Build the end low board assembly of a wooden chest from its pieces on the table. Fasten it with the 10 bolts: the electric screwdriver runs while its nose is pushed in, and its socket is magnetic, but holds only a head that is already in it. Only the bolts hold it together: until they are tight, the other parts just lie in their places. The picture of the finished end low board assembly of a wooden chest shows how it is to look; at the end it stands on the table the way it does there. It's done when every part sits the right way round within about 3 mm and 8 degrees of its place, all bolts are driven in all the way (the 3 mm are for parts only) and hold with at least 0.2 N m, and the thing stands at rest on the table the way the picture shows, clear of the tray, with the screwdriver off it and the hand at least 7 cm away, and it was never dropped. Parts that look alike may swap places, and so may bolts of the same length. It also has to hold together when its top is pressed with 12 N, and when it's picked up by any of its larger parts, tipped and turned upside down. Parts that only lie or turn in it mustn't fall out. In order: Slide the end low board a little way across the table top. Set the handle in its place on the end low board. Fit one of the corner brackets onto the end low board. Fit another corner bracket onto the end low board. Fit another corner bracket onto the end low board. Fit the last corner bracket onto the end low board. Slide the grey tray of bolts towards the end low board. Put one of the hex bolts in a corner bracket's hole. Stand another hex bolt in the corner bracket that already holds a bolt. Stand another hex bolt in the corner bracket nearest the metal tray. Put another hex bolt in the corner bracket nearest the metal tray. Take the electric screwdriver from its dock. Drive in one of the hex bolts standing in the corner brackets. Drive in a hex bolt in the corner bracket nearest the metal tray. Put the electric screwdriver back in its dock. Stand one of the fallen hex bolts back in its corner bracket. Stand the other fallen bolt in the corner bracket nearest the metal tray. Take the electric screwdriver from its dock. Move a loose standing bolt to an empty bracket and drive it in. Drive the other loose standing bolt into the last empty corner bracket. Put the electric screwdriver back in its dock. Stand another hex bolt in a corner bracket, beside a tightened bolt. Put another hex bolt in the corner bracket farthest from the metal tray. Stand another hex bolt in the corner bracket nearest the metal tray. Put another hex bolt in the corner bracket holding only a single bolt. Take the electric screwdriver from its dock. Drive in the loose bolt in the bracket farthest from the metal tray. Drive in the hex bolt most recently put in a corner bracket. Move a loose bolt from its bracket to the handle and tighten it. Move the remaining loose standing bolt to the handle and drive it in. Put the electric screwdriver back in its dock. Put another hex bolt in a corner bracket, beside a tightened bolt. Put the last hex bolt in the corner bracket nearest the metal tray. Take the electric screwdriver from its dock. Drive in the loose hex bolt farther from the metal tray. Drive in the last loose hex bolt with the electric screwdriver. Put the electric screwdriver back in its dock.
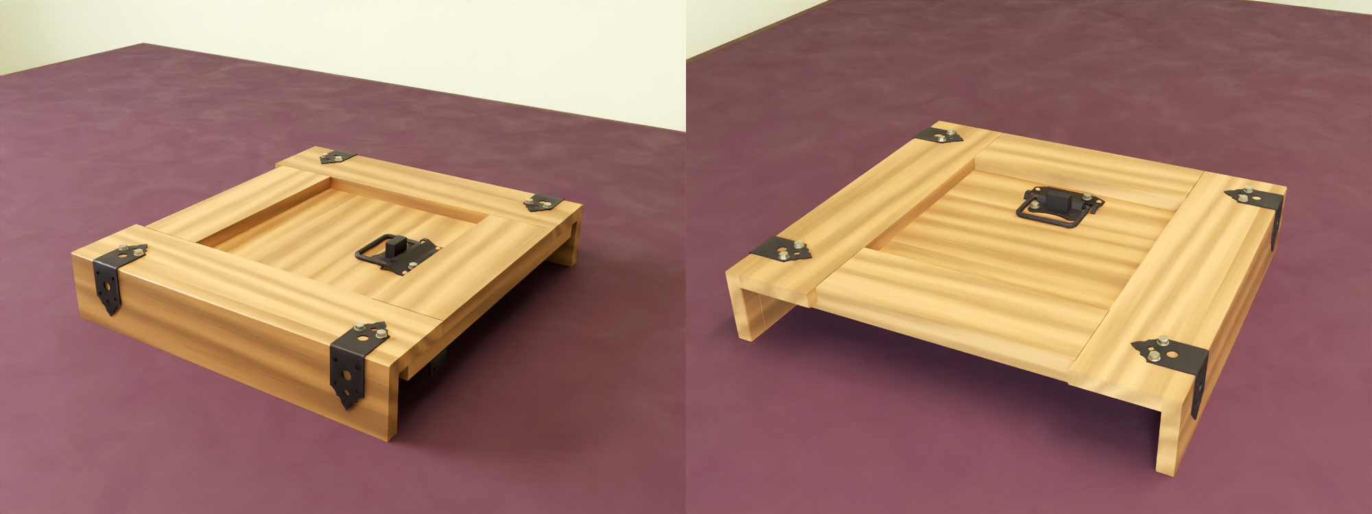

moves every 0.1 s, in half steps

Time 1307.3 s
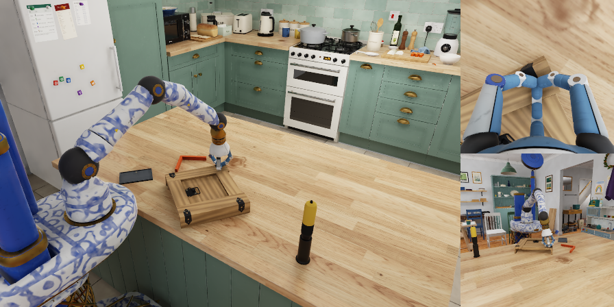C530 R493705576502598521582510444000t500492632i507503632m493503633e434594525

Rt500498500i502501500m498501500
Rt500497500i503502500m497501500
Rt500496500i503502500m497502500
Rt500496500i504502500m496502500
Rm497502500
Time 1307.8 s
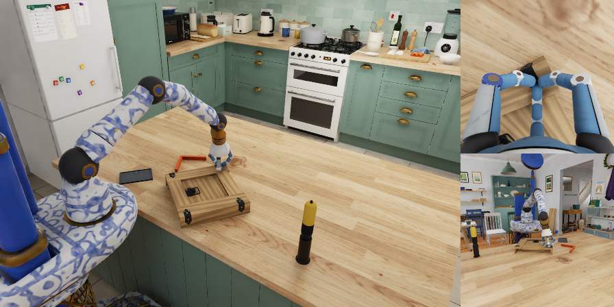C530 R493706576502598521582510444008t500487632i510505631m490505632e434594525

Rt500499500
hold
Rm499501500
hold
R500496500m499501500
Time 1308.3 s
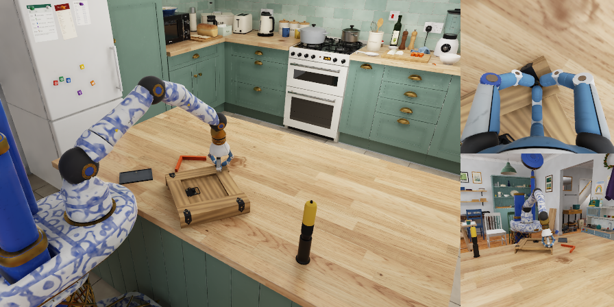C530 R493705576502598521582510444011t500486632i512506632m488507632e434594525

R501490501
R500484500497500500500
R499482496494500500500t500500501i500501501
R498482489489500502500
R498484483480500502500t500499501
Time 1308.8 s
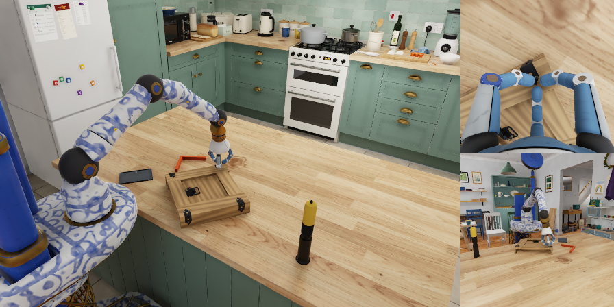C530 R493702575501599516582508443012t500486632i512507632m487507632e432593526

R498488480476500503500
R498490480476500503500
R499492484483500502500
R497496494492500500500
R499500499
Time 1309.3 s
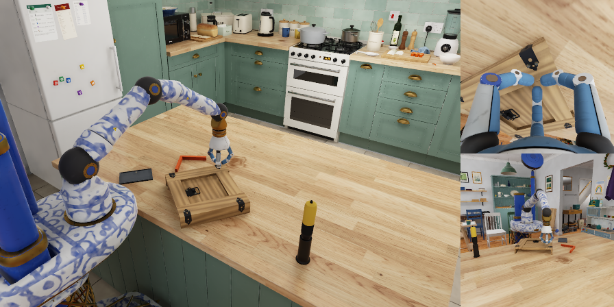C530 R492699570500600500582500443013t500485633i512507632m487507632e430596529

hold
hold
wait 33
R500498500
R493490501500496500500
R481482503500490500500
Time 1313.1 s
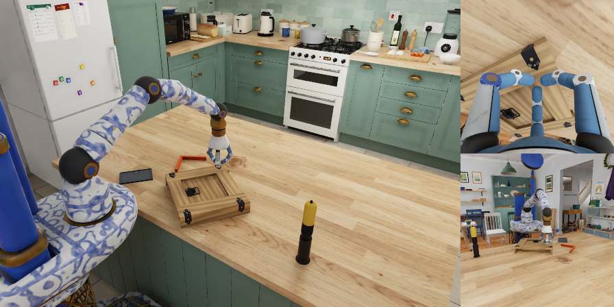C530 R491698570500600500583500444013t500485633i512507632m487507632e430595529

R460484507500478500500
R443494509500464500500
R423500514499452501500
R409502516499444501500
R399504517499442501500
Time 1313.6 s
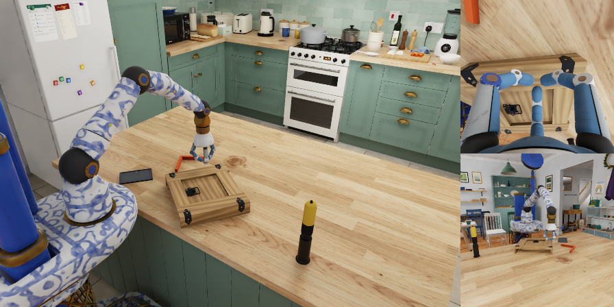C530 R475697574500600500597500476013t500485633i512507632m487507632e421587529

R396504517500438500500
R397504518500438500500
R397504518499438501500
R399502517499438501500
R399502514499438501500i501500500
